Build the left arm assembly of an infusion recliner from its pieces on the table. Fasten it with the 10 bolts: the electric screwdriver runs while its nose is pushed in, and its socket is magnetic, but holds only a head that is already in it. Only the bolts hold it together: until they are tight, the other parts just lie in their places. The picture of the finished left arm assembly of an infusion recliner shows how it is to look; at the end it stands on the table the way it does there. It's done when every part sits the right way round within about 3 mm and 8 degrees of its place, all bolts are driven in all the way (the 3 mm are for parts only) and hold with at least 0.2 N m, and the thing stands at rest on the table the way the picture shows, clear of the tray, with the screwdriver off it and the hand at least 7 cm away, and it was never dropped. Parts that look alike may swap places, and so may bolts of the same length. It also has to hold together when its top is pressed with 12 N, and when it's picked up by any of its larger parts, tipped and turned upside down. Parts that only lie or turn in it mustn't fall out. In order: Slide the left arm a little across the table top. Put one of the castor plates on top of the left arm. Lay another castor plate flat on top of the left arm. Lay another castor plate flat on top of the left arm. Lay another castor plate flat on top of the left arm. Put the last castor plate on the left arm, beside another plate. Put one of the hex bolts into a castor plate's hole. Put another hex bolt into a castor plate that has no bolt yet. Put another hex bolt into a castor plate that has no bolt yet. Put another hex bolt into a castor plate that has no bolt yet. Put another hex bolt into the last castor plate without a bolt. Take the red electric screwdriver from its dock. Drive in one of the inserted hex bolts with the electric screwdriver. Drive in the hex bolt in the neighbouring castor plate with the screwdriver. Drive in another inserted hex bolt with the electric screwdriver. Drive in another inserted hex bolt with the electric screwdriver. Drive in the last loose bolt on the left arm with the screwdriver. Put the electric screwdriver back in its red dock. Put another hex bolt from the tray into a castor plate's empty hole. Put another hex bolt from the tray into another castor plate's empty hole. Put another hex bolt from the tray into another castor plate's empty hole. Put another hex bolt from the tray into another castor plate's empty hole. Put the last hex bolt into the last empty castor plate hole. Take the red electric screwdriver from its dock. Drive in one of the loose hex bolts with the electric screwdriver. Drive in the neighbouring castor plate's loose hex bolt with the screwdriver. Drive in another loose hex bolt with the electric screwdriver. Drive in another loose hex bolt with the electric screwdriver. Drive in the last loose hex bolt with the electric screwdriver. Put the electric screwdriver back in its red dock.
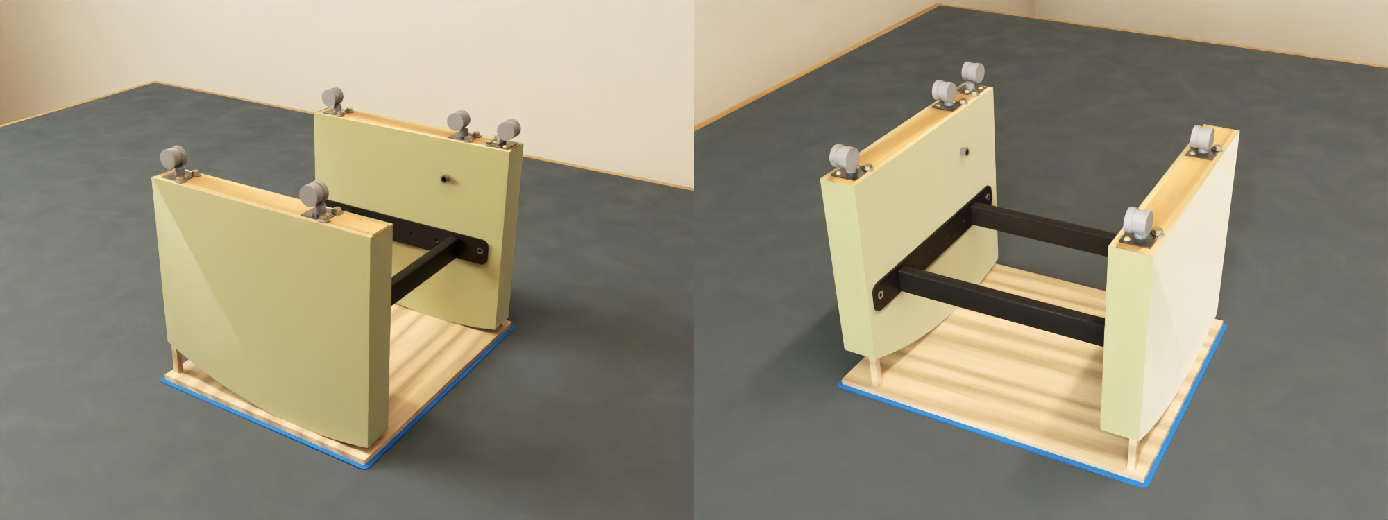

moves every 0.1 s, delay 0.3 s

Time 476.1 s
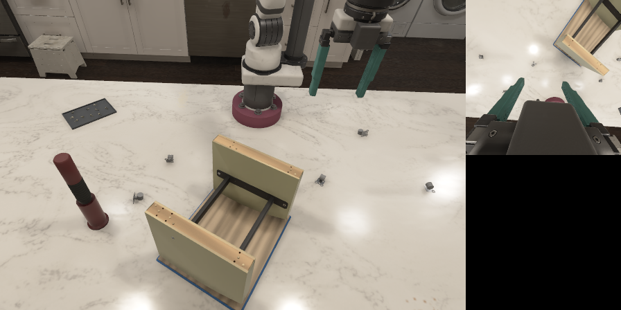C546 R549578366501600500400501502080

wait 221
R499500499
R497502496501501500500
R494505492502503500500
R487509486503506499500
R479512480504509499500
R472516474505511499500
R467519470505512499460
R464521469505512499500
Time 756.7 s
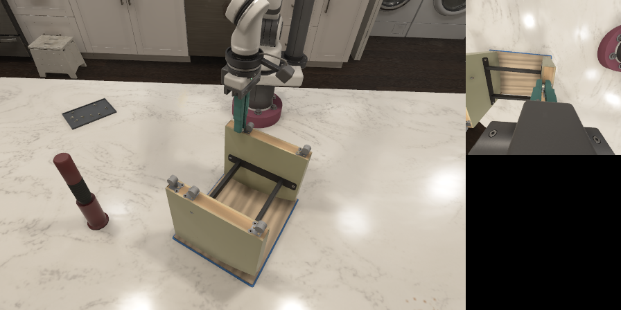C546 R504607372500600500552500586006

R501503501
hold
R500502501
R499502501
hold
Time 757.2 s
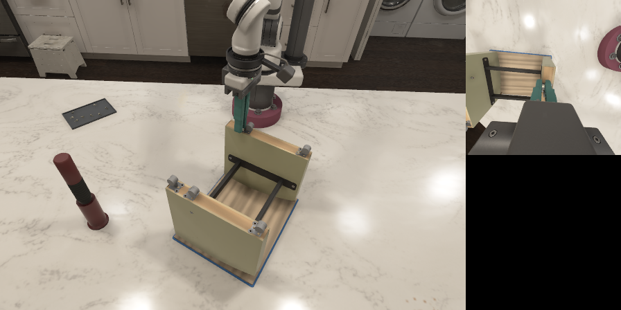C546 R504607372499600499552501586006

R499502500
R499502499
hold
R500501499
hold
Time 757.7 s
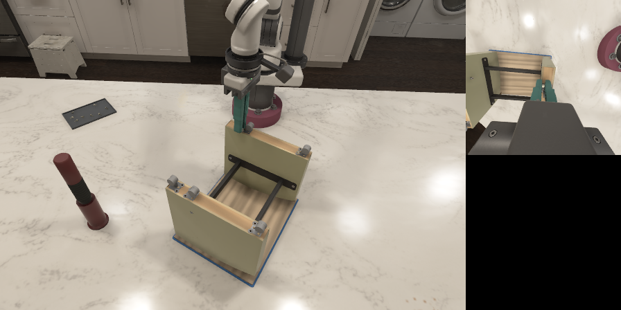C546 R504607372500600500552500586006

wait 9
R499501499500500500514
R499501499500500500509
hold
hold
hold
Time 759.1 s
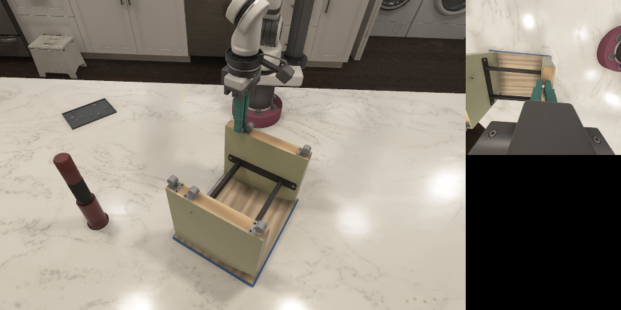C546 R504607372500600501552500586006

hold
hold
R500500500
hold
hold
hold
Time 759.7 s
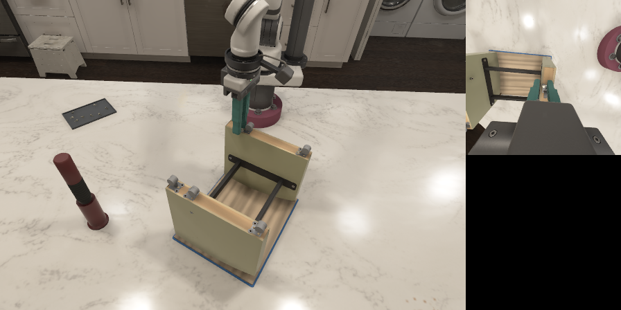C546 R504608372500600500552500586015

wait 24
R500499500
R499493500
R496486501500499500500
R490481506500495500500
R482482511500490500500
R472492516500482500500
R465502519500476500500
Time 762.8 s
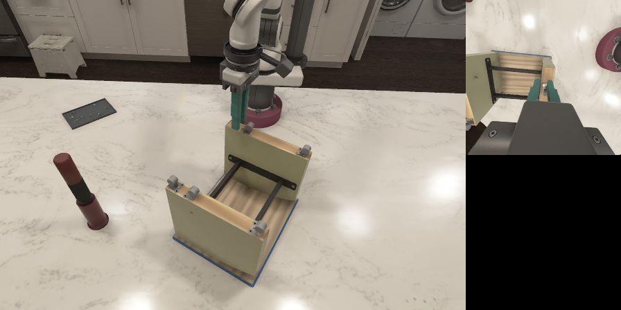C546 R503604372500600500550500586015

R463509521501473501500
R463511520501472501500
R463512520501472501500
R463512520500472501500
R463513520500472501500
